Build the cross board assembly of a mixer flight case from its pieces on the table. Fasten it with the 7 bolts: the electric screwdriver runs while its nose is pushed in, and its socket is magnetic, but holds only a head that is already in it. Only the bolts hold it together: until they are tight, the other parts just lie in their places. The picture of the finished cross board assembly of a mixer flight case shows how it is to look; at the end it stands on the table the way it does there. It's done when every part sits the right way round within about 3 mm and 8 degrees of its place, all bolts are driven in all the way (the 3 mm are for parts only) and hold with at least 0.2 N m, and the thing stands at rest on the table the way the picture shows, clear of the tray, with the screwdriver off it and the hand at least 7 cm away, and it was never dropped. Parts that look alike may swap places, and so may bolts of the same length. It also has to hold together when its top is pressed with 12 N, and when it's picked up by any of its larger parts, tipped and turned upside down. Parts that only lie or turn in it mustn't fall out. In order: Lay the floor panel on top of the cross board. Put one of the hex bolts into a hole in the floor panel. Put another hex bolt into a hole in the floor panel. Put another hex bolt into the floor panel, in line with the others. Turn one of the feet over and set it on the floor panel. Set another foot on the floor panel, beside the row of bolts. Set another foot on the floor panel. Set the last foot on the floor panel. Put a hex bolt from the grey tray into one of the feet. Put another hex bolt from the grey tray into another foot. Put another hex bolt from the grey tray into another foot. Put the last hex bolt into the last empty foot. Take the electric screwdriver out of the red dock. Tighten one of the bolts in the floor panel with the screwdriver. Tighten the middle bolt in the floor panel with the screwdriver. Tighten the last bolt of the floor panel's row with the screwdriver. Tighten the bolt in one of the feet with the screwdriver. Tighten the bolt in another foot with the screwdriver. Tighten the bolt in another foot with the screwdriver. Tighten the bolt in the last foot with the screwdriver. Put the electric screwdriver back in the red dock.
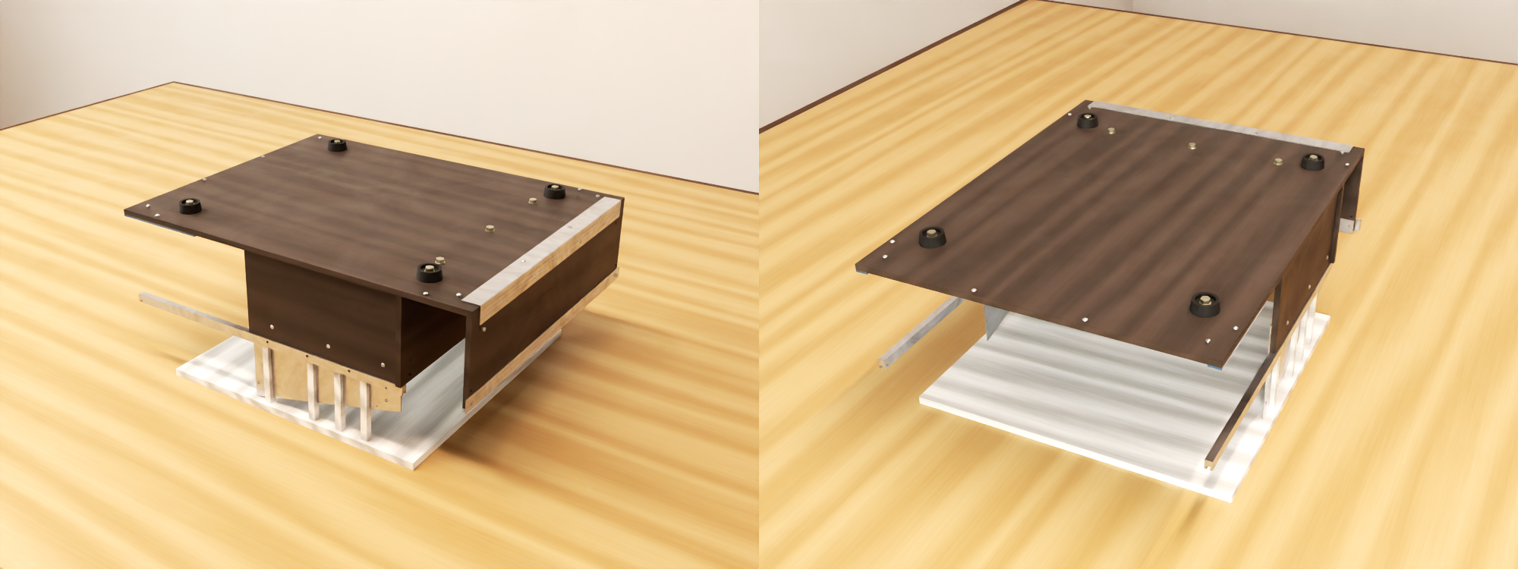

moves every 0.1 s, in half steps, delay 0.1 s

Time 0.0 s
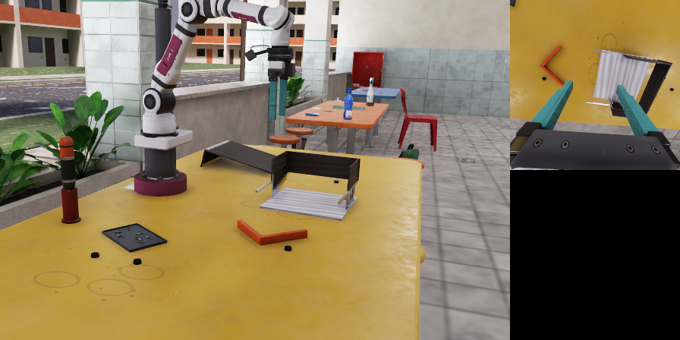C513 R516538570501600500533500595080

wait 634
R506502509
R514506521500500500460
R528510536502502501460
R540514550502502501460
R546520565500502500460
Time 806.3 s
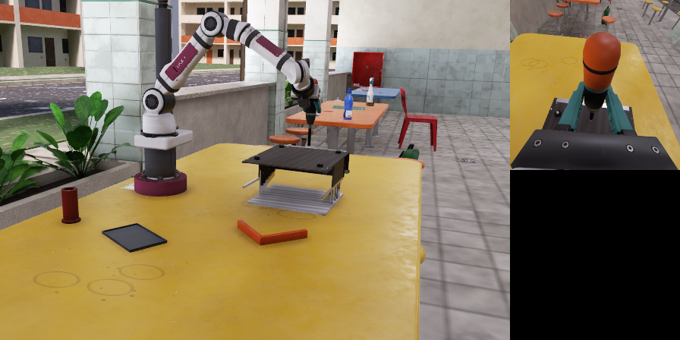C513 R548540636529550581594500466034

R501506498
hold
R500500500
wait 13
R500500500
R500502500
hold
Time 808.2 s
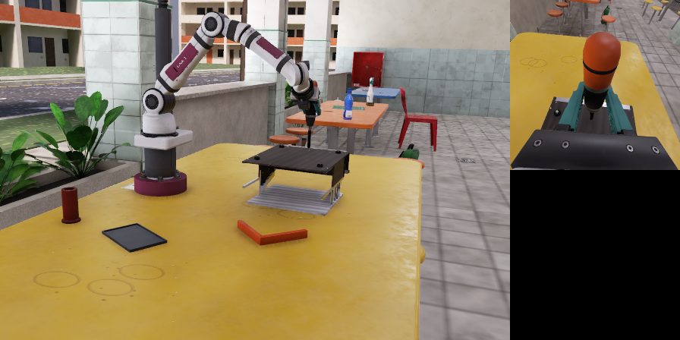C513 R548541635529550581594500466034

R500500497
hold
R500500497
hold
hold
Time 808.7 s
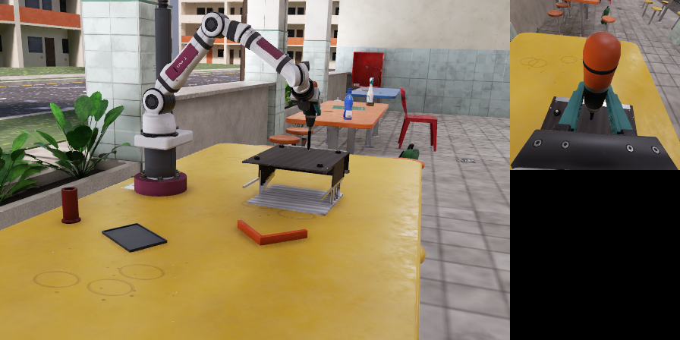C513 R548541635529550582594500466034

hold
hold
hold
hold
hold
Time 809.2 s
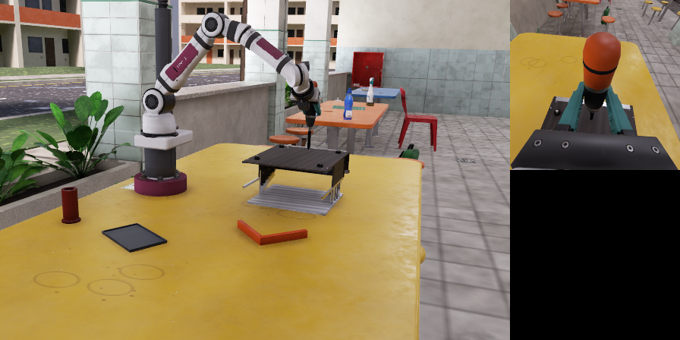C513 R548541635529550582594501466034

hold
hold
hold
hold
hold
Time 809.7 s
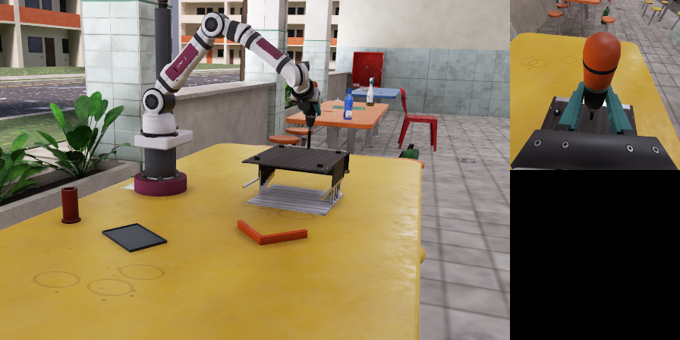C513 R548541635529550582594501466034

hold
hold
R501500498
hold
R501500498
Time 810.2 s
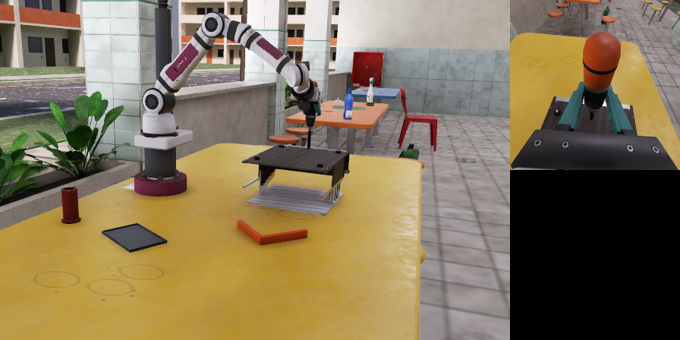C513 R548541635529550582594501466034

hold
hold
hold
hold
hold
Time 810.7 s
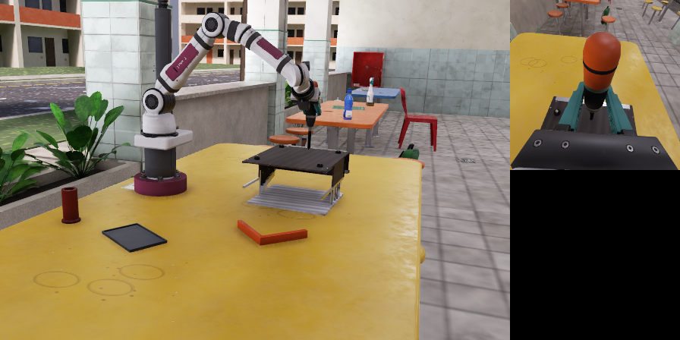C513 R548541635529550582594501466034

hold
hold
hold
hold
hold
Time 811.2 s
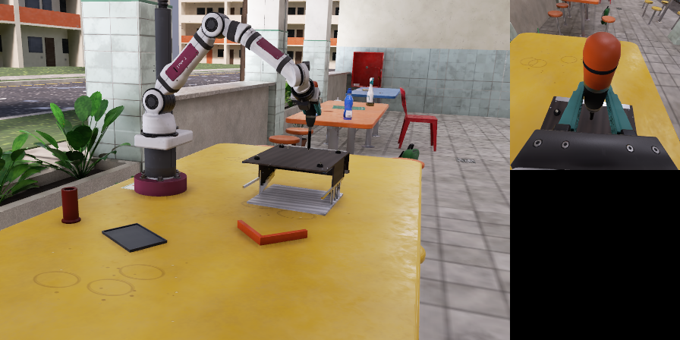C513 R548541635529550582594501466034

hold
hold
hold
R501502498
R501504498
